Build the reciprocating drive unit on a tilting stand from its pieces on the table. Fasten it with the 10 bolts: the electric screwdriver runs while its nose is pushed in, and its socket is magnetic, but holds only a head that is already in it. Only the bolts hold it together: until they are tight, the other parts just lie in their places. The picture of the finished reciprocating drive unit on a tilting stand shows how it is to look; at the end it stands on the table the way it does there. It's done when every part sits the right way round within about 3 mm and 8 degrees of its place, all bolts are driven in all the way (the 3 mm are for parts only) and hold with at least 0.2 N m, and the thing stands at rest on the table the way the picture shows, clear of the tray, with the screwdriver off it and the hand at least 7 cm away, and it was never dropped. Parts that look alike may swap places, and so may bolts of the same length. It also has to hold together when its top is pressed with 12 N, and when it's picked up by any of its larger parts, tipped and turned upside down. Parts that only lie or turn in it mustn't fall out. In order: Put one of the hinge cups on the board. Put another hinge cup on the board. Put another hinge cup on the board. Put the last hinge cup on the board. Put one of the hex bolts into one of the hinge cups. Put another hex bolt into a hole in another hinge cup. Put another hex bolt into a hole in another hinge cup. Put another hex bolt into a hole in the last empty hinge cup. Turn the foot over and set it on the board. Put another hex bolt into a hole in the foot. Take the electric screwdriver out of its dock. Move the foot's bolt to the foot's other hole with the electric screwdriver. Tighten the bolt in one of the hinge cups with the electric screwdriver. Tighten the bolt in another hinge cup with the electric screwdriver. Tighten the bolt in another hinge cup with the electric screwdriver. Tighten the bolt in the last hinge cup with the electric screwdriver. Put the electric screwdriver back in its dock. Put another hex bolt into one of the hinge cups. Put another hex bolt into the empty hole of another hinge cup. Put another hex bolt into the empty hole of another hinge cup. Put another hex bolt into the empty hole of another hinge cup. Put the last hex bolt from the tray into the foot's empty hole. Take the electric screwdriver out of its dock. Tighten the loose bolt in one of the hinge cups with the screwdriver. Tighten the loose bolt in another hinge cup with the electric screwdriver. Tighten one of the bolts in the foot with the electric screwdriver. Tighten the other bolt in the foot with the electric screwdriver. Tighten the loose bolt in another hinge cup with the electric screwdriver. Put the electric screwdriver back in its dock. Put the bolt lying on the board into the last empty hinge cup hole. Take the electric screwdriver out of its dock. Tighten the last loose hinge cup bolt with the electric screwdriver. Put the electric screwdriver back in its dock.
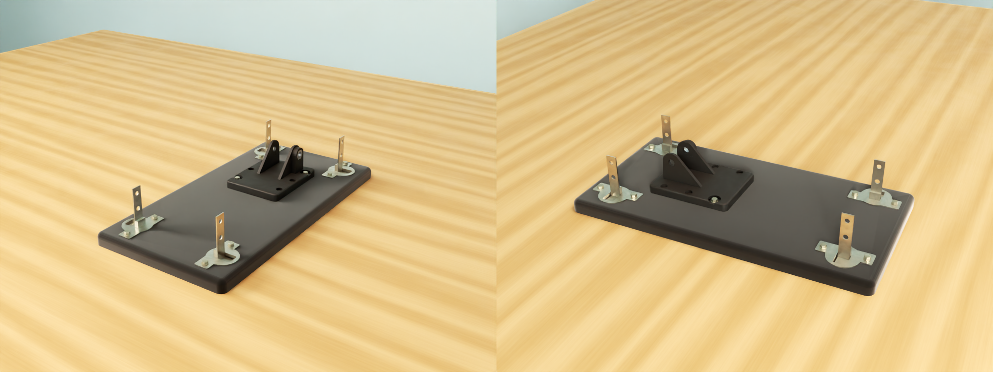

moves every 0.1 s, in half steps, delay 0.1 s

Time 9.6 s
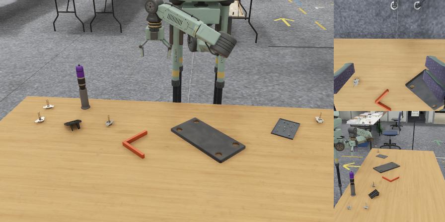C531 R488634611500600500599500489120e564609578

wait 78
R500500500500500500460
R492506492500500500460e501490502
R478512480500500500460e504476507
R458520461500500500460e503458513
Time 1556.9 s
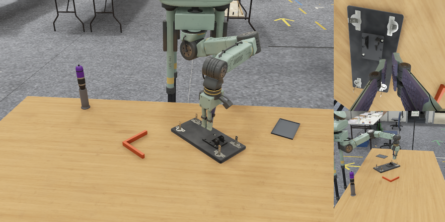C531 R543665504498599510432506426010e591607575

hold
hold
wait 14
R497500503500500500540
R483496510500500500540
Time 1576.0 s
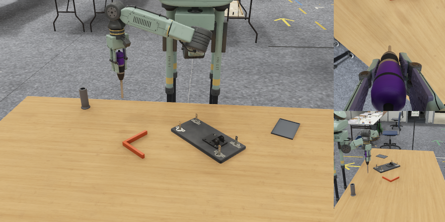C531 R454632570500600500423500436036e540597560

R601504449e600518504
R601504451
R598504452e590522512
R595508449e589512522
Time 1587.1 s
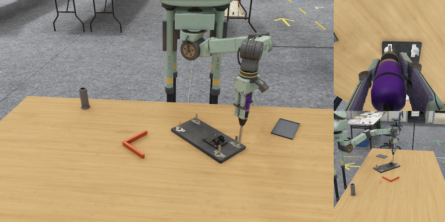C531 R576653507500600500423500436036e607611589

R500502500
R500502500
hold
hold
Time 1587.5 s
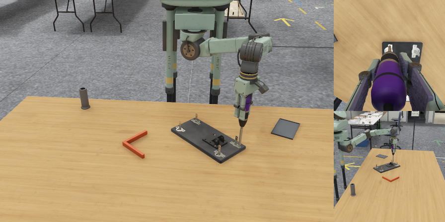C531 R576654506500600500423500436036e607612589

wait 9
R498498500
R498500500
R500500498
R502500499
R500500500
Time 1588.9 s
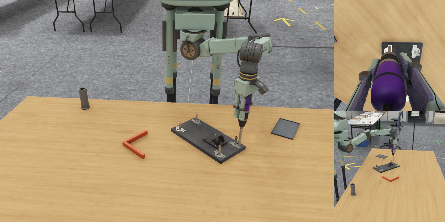C531 R576654506500600500423500436036e607612589

hold
R500502502
hold
hold
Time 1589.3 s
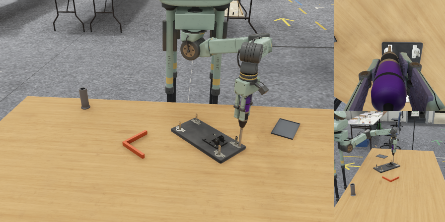C531 R576654506500600500423500436036e607612589

hold
hold
hold
hold
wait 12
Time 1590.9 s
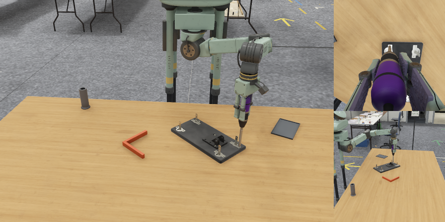C531 R576654506500600500423500436036e607612589

R500502500
hold
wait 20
R500504498
hold
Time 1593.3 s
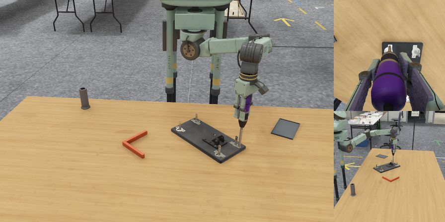C531 R576655506500600500423500436036e607612589

R500506498e498496501
R500506498
R499506498
hold
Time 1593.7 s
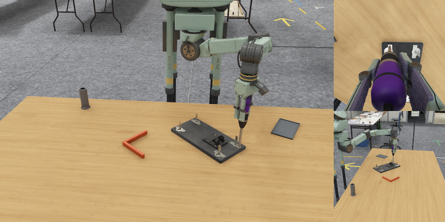C531 R576655506500600500423500436036e607612589

R500506500
hold
hold
hold
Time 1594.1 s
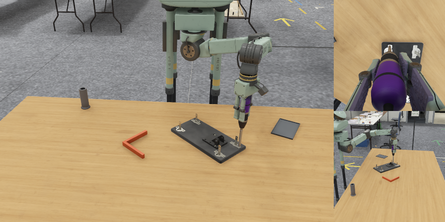C531 R576655506500600500423500436036e607612589

hold
R500502500
hold
R500500500
R500500498
R500500498
hold
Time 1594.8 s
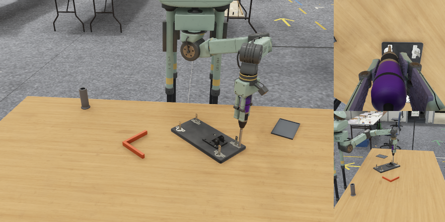C531 R576655506500600500423500436036e607612589

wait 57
R500502500
R498506500
R498508501
R500508500
hold
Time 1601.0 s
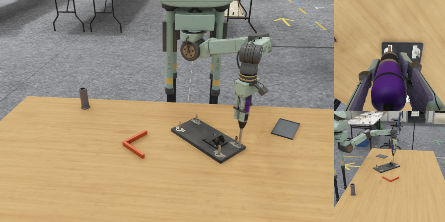C531 R576656506501600500423500436036e607612589

R500506500
R500508500
R502506500
hold
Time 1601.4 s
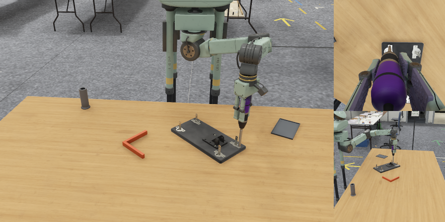C531 R576656506500600500423500436036e607612589

hold
hold
hold
hold
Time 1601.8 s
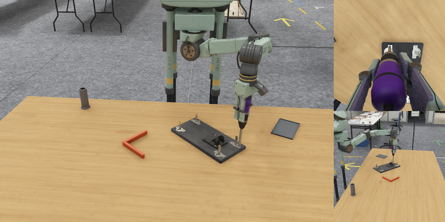C531 R576656506500600500423500436036e607612589

hold
R500506500
hold
R500506500
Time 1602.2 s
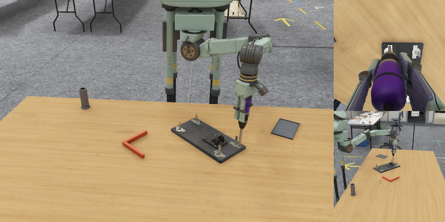C531 R576656506500600500423500436036e607612589

R500506500
hold
hold
R500506500
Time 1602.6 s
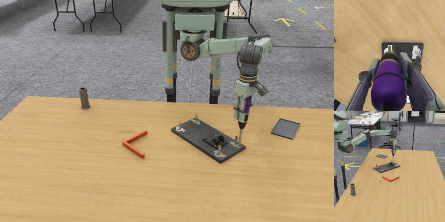C531 R576656506500600500423500436036e607612589

hold
hold
R500504498
hold
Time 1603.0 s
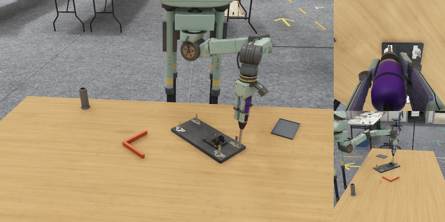C531 R576656506501600500423500436036e607612589

R502506499
hold
hold
R500506500
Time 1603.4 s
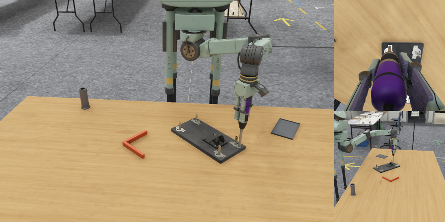C531 R576656506500600500423500436036e607613589

hold
hold
hold
hold
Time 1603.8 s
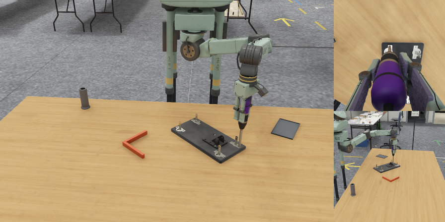C531 R576656506500600500423500436036e607613589

R500506500
hold
hold
hold
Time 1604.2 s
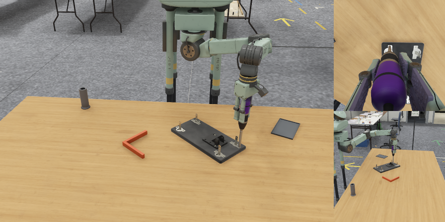C531 R576657506500600500423500436036e607613589

R498506500
hold
hold
hold
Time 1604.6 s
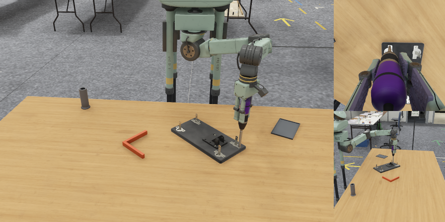C531 R576657506500600500423500436036e607613589

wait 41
R498504500
R496500501497500497500
R486498507494500490500
R472500514489500479500
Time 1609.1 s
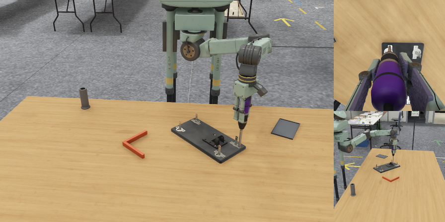C531 R574656507506600497423503436036e607612590

R460506521484500471500e499468512
R455512522483500467500
R455514522483500467500
R455516522483500467500
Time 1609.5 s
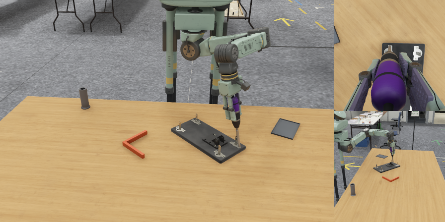C531 R566658511526596486424512436036e606605591

R460516521485500469500e477470486
R472512514489500479500
R482506508493500486500
R491498502
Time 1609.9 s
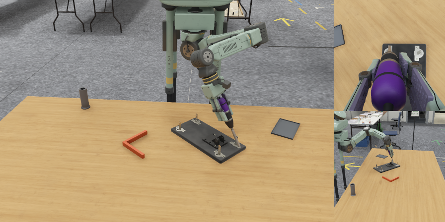C531 R559661515543587478427519434036e601600588

R498494501
R500492500
hold
hold
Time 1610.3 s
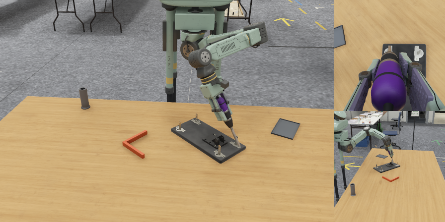C531 R560660515543588478427519434036e601600588

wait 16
R500494502
R500488502
R500474500
R500458500
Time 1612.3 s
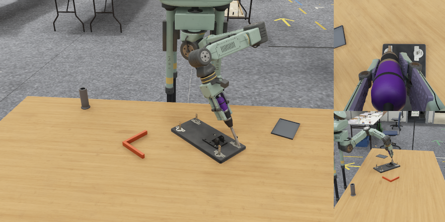C531 R559659515543588478427519434036e601599588

R495446503e490472508
R486442507500500500500
R467450517501500502500
R439464532504500507500
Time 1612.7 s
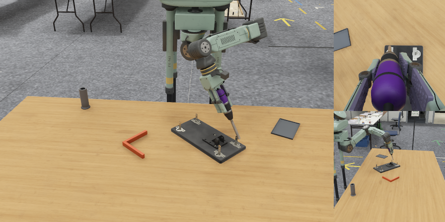C531 R558648516542588478427519434036e599594589

R417476543506500510500e475484484
R404482548505500512500
R401484550507500512500e467486475
R403484550507500512500
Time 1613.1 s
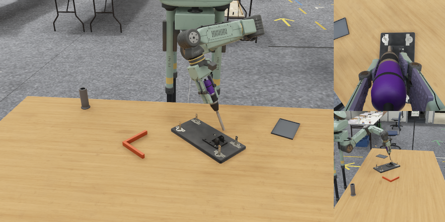C531 R538643526535592482425515435036e594592585

R401482552507500514500e463488474
R403484552507500514500
R399486551507500514500e458490471
R397490549507500512500
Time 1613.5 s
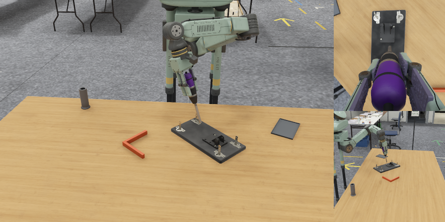C531 R519640537526595486424512436036e586590580

R394492552507500514500
R398492555507500514500e447522454
R398490555507500514500
R397488551507500512500
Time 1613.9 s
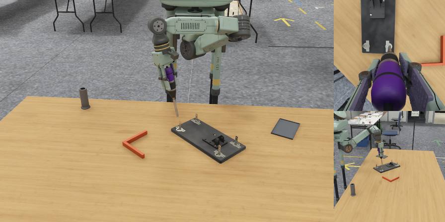C531 R497639548517598491423508436036e574592571

R398484547507500512500e434490474
R399482549507500514500
R401482550507500514500
R403488552507500514500e430522466
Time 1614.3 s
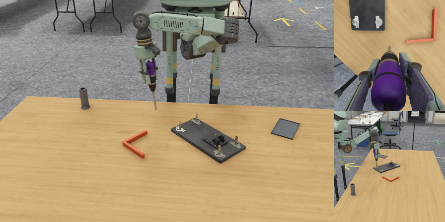C531 R477636558509600496423504437036e560591566

R405492553505500514500
R402494554505500512500
R403490552504500507500e417490496
R399486549e404496497
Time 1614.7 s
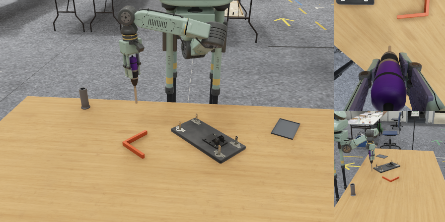C531 R460634568502600500422502437036e544593562

R398484547e392508494
R398486547
R400488547
R402486548e403488526
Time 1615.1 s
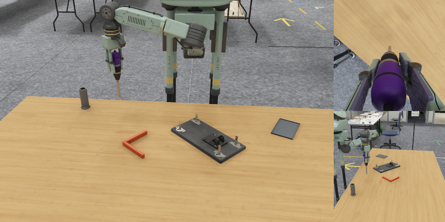C531 R439632578502600500423502437036e521593563

R402484548
R400482547
R400482547e404494548
R400482547
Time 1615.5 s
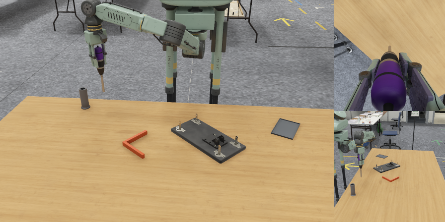C531 R419629588502600500422502437036e500592571

R399482549
R407486545e414500563
R427492538
R453500525
